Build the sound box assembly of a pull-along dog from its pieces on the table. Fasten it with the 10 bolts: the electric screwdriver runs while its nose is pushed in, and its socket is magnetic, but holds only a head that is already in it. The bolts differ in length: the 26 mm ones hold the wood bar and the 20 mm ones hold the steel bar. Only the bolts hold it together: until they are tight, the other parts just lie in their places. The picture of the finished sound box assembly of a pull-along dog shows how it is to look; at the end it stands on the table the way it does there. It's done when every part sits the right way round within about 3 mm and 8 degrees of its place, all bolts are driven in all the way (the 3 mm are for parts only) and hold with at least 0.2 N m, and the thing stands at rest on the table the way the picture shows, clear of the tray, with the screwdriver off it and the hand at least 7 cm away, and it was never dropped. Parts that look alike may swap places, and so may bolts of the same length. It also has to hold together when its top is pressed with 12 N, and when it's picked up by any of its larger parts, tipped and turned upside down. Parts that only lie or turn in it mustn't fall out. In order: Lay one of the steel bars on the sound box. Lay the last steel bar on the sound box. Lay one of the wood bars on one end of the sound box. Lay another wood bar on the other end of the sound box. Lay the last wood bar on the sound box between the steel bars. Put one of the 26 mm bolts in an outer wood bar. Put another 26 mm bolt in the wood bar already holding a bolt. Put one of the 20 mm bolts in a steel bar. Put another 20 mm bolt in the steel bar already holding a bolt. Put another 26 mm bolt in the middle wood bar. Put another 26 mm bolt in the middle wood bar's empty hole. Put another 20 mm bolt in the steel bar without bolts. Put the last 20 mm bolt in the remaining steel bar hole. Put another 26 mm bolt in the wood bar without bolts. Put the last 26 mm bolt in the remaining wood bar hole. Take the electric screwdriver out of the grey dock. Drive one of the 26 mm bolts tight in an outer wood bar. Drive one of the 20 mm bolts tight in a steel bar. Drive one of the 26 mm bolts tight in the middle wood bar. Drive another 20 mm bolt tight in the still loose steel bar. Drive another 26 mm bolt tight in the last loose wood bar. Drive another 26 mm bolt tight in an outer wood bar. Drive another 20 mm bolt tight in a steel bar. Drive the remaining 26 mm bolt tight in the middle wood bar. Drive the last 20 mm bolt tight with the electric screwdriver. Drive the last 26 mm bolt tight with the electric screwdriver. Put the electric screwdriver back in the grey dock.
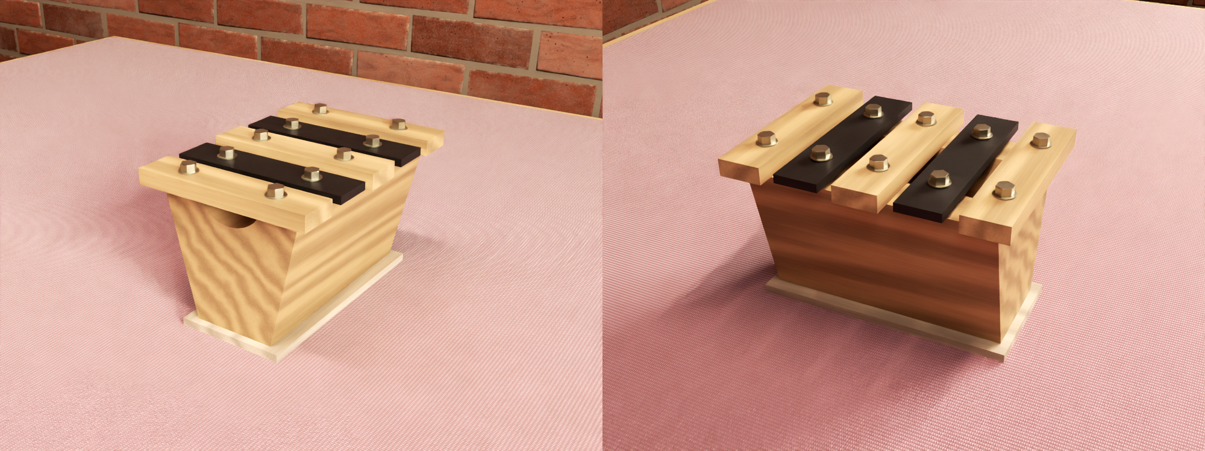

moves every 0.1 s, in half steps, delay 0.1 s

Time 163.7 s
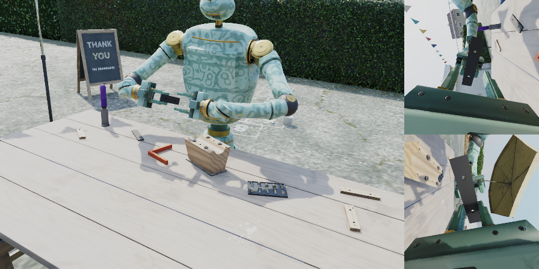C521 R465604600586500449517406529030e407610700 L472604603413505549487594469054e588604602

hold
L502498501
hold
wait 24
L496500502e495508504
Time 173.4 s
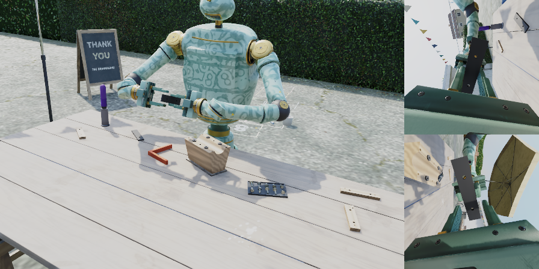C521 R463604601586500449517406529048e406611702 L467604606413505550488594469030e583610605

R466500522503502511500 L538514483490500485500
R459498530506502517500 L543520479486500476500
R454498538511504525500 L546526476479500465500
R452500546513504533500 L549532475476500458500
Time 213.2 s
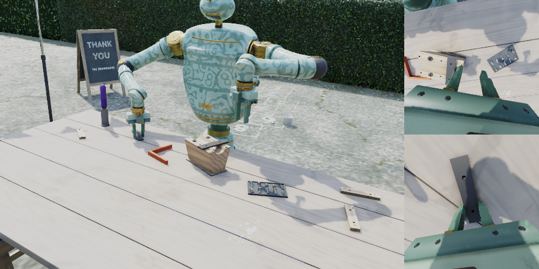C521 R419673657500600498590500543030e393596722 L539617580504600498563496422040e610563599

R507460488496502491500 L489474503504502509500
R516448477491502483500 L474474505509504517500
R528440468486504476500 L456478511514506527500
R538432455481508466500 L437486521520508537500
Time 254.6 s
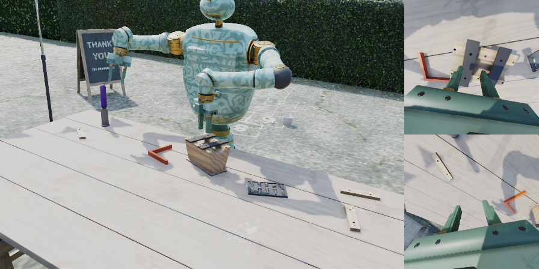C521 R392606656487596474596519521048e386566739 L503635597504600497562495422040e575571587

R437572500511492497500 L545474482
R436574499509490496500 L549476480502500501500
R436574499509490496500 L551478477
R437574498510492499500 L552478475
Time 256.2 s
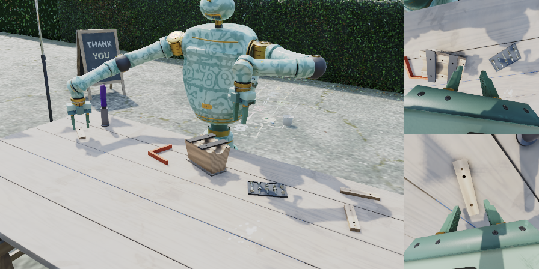C521 R347666654501600499590499544054e391590709 L538617581503600498562496422040e610562598

R500506500
hold
hold
hold
hold
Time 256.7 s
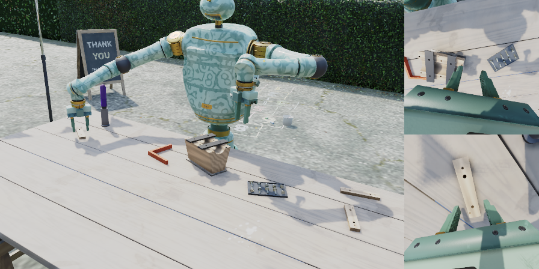C521 R347667653501600499590500544054e392590709 L539617580504600498562496422040e610562599

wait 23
R500504500
R502508501
R502516501
R502522501
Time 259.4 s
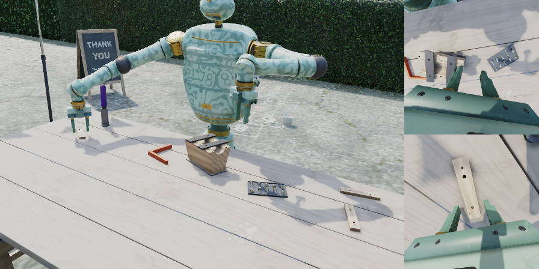C521 R347669653501600499590500544054e392591708 L539617580504600498562496422040e610562599

R500520500
R499514502
hold
hold
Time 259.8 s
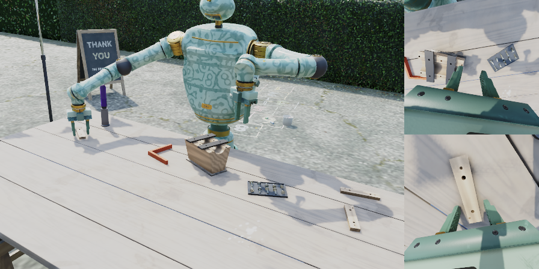C521 R347673654501600499590500544054e393593707 L539617580504600498562496422040e610562599

R500498500500500500486
R500500500
hold
hold
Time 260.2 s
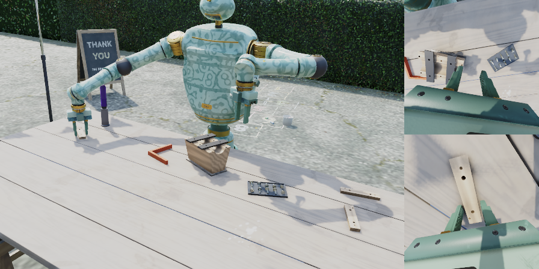C521 R347673654501600499590500544040e393593707 L539617580504600498562496422040e610562599

R500498500500500500468
hold
hold
R502500501500500500490
R502500501499500502490
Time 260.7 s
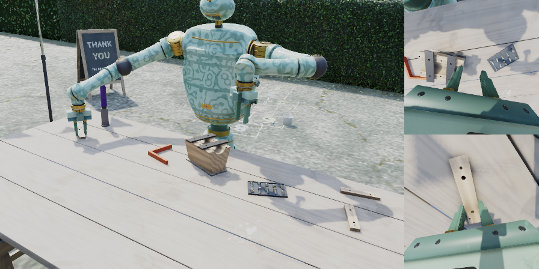C521 R347673653501600499590500544030e393593706 L539617580504600498562496422040e610562599

R500498500499500502490
hold
hold
R502500501
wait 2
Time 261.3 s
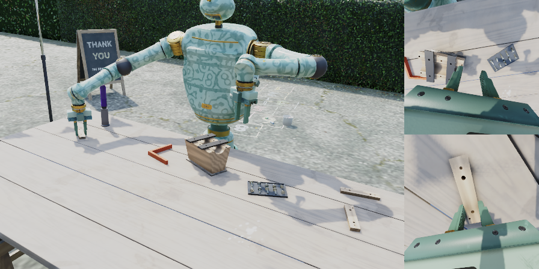C521 R347673653500600498590501544030e393593707 L539617580504600498562496422040e610562599

hold
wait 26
R499494502 L500496500
R499488502 L500492500
R505478499499500497500 L499486502502500501500
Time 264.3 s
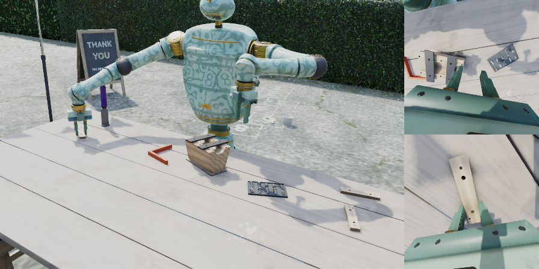C521 R347672654500600498590501544030e393592708 L539616580504600498562496422040e610561599

R514470496499498495500 L498482503503502502500
R529460489494496490500 L491480504503504506500
R546454481490496485500 L482480508505508512500
R564450475487494479500 L472480512508512518500
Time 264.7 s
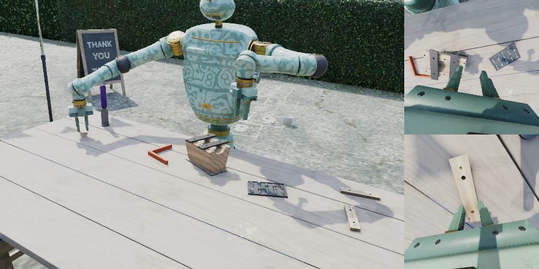C521 R353664651507600495589497546030e391590712 L537612581499600501560501420040e610560599

R577448471485492475500 L464482514510516522500
R587448466482492471500 L454488515511520529500
R591450463480492467500e494488518 L448496518512522535500
R593450464480490467500 L444500520514524539500
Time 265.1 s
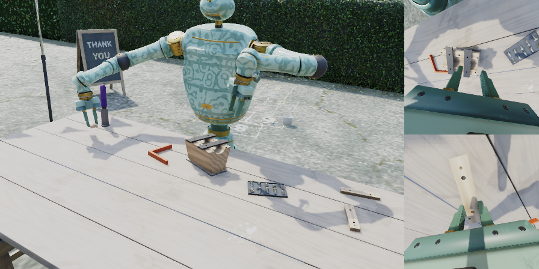C521 R371654644526595483584486552030e389588718 L527610584480597510546519413040e610563599

R593450464479490469500 L444500520513524540505
R596452463477490468500 L441498521510524543500
R597452462477492468500 L441496521509522545508
R597452462477492468500 L442494519508522546500
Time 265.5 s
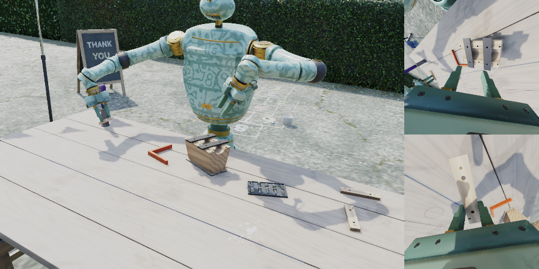C521 R391644636547584472577478560030e389588720 L515609589455586523522536409049e610568599

R595452461477492468500 L443494518506520545504
R593448460474492469500 L443492518505518547500
R593444460473494470500 L447492520503518546500
R592442461475494471500 L448492521502516548500
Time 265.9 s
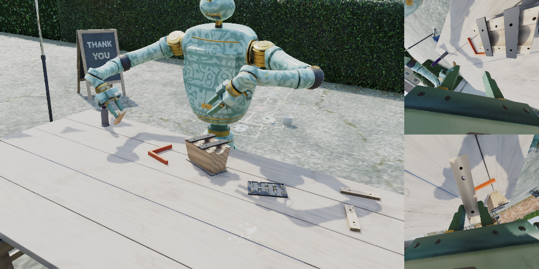C521 R411633627565566461568474569030e391591720 L504607593434567534496542409053e608575599

R589444462475494471500 L448494521502514548500
R591442463473494470500 L445494519501512549500
R592440466473494470500 L446494517499510548500e475552504
R589440467475496471500 L449494516499510548500
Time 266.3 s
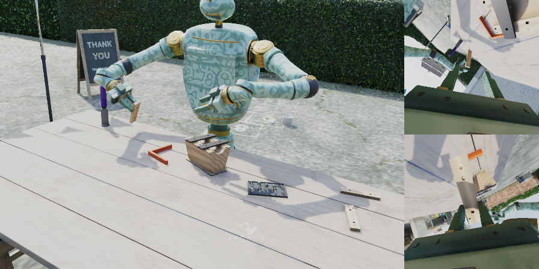C521 R428622620576547455560474575030e392595719 L494606596420544541475538411053e606582599

R586440464475498471500 L448492518498508547500e464576514
R587440466473498470500e524538475 L447494520498504543500e457588521
R588442468472498472500 L449496519498502538500
R584448471475498476500 L457496519500502532500e452572527
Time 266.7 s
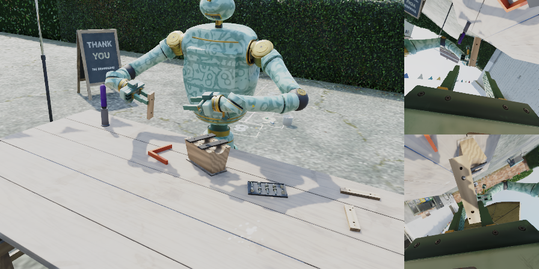C521 R449608611585518451553477582030e398604713 L482605600412515545459525412053e596601603

R576456473478498478500 L461496519499502525500e453564528
R564464475483500481500 L469498517500500516500
R552476479488500486500 L477498512499500509500
R536484486492500493500 L484498507
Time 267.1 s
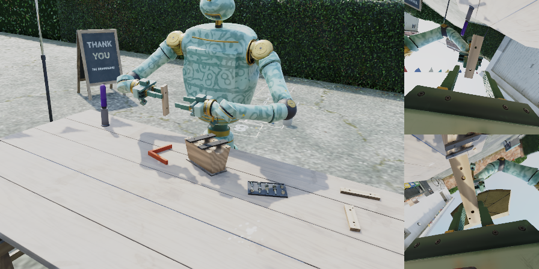C521 R463600606587500450549481585030e406612706 L475604603411504546455519413053e588610607

R520490493497500498500 L490500506
R508496498498500499500 L494500503
R503498499
hold
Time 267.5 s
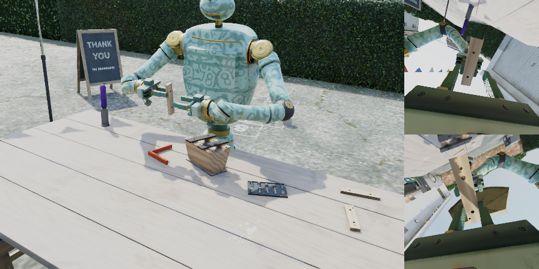C521 R466599605587498450549482585030e407613705 L473604604411503546455519413053e587611607

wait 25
L499498502
L496498507
L489498510
L480498514
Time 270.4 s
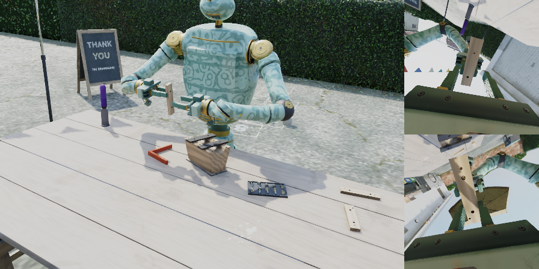C521 R466599605587498450549482585030e407613705 L473604604411503546455519413053e586611607

L475498518499500502500
L475500518
L480500514
L488498509
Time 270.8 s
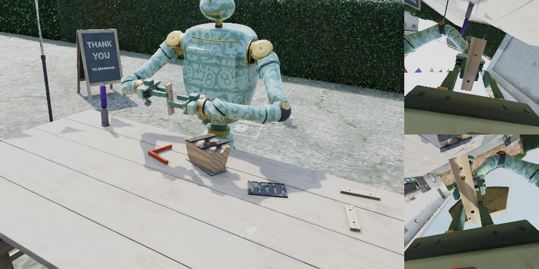C521 R466599605587498450549482585030e407613705 L468604607411503546455518413053e583612607

L493500505
hold
hold
hold
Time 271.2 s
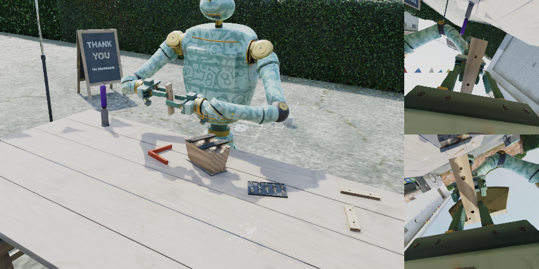C521 R466599605587498450549482585030e407613705 L466604608411503546455518413053e581613607

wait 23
L499498502
L496498502
hold
L499500502
hold
hold
hold
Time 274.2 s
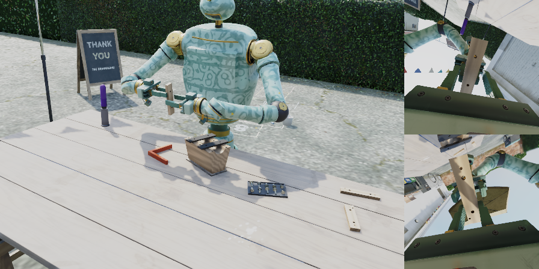C521 R466599605587498450549482585030e407613705 L466604609411503546455518413053e581613607

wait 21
L502500501
hold
hold
hold
hold
hold
hold
hold
hold
hold
hold
hold
hold
hold
hold
hold
hold
hold
hold
hold
hold
L502498501500500500460
L502498501500500500460
L500498500500500500460
L500500500500500500490
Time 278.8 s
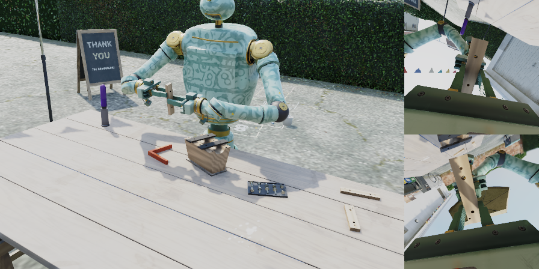C521 R466599605587498450549482585030e407613705 L466604609411503546455518413029e581613607

L500500500500500500490
L500500500500500500490
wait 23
R501498503500500500518
hold
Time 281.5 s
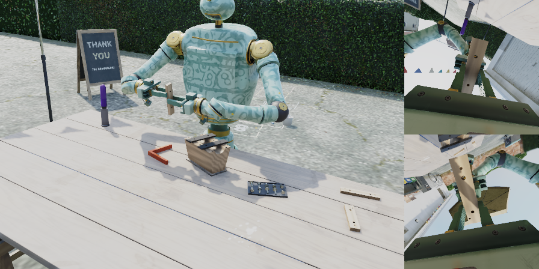C521 R466599605587498450549482585047e407613705 L466604609411503546455518413029e581613607

L501498503
hold
hold
hold
hold
hold
R502500501
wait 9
R497498501 L505498499
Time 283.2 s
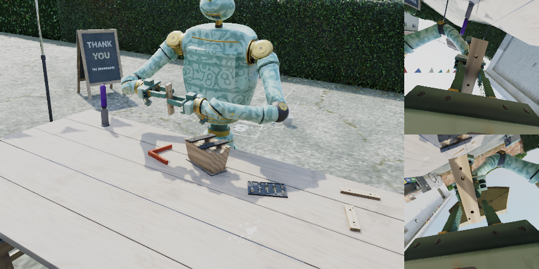C521 R466599605587498450549482585048e407613705 L466604609411503546455518413029e581613607

R495498501 L509498496
R491500504 L517500491496500500500
R489500507 L523502488494500499500
R484500511501500503500 L531506483485502498500
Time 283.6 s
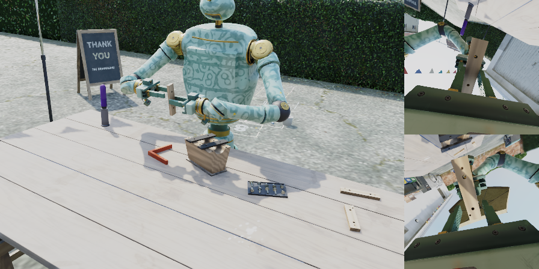C521 R464599605586498450549482585048e407613706 L469604607411505546455517412029e584612607

R481500517502500504500 L538510478474504496500
R474500520504500509500 L540516475463504497500
R471500522505502512500 L538520478452506495500
R463500527506504517500 L535522479446510494500
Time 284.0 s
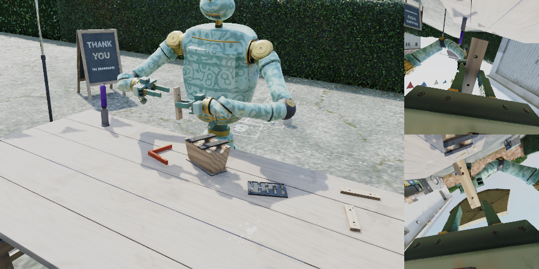C521 R459599609586505449551483584048e403609710 L477608602413519546453495412029e589608605

R460500532508504521500 L533524480442512492500
R457502533512504528500 L534524478442514492500
R457502533511504532500 L536522477442518492500
R456504535512504535500e461436531 L537522476443522490500
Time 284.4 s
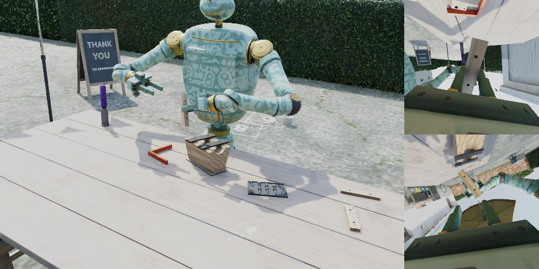C521 R450600616581524447557487581048e395600717 L485614598420542542443463427029e593602602

R458504536514504536500 L536522477444524488500
R456504535514506536500 L535522479447526488500
R456502535514506536500 L537522480449530489500
R456502535514506536500 L538522478452532488500
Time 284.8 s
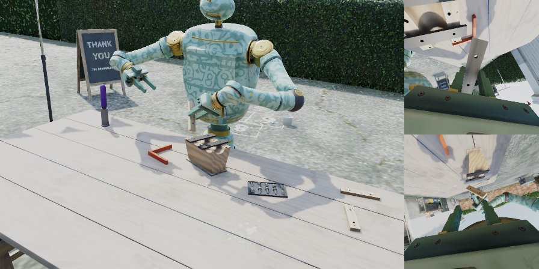C521 R440601623569549448562495578048e389587724 L493619593431564535428445458029e594597599

R455498534514506536500 L537520476453534486500
R456498535514506536500 L537520473454538484500
R455498536514506536500 L536518475456540484500
R454500538514506536500 L537520476457540482500
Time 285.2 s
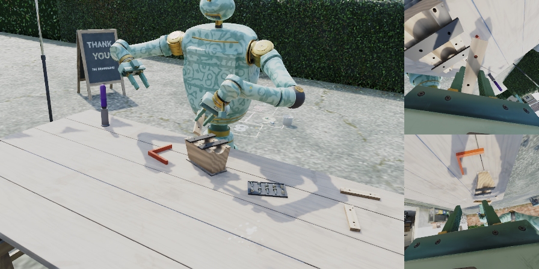C521 R430601631551570451566504575048e387578728 L501624587448581527416446498029e593593597

R453500540514506536500 L539520477460542481500
R454500538514504536500 L540520475464544479500
R454498538513506538500 L541520473467546478500
R455494536513506538500 L540520472469546477500
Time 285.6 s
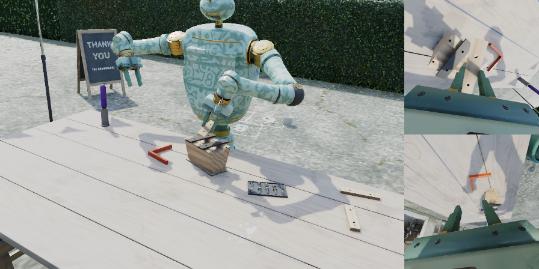C521 R420601639528585456567515573048e386572732 L509628581468593517415464539029e591590595

R454492535513506538500 L538518474471546474500
R455492534512506535500 L537520476476544474500
R457494533513506533500 L533522480479540476500
R461496531511506529500 L528526484483532481500
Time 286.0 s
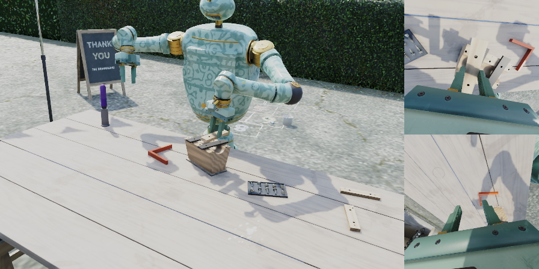C521 R411600645507592462565525571048e385569733 L517632576487599508427485566029e589589594

R468496527508504526500 L522528490489524487500
R473498522508502521500 L515532495493514491500
R479498516507502516500 L506530497496506495500
R488500509505502512500 L502522497498502499500
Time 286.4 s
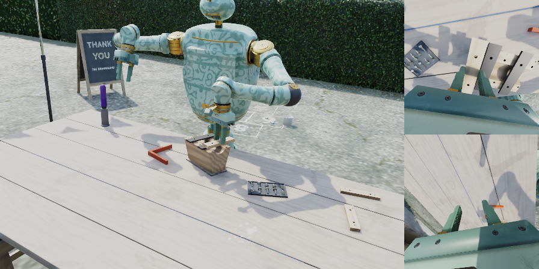C521 R404599650489594467562532571048e385566734 L520638573496600502437497577029e588591595

R494500506502502508500 L501512498
R498500503 L502504501
hold
hold
